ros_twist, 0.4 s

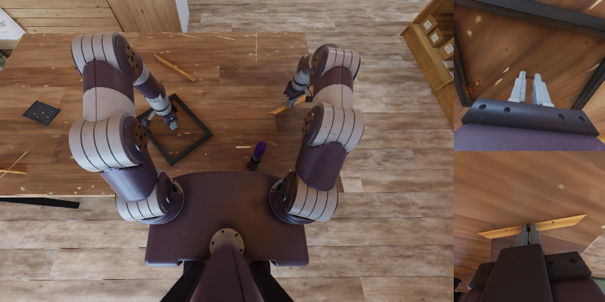R 543 -311 20, -2 -2 -100, 47 -88 0, 7. L 421 251 27, 0 0 -100, 76 65 0, 17. Base. Head 0 68. Camera 0 0 743, 37 0 -93, 0 -100 0

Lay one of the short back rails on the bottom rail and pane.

right_twist: {linear: {x: 0.000, y: 0.002, z: 0.007}, angular: {x: 0.00, y: 0.00, z: 0.00}}
right_gripper: {position: 0.000}
left_twist: {linear: {x: 0.000, y: 0.000, z: 0.000}, angular: {x: 0.00, y: 0.00, z: 0.00}}
left_gripper: {position: 0.000}
cmd_vel: {linear: {x: 0.000, y: 0.000}, angular: {z: 0.000}}
head: {pan: 0.00, tilt: 0.00}
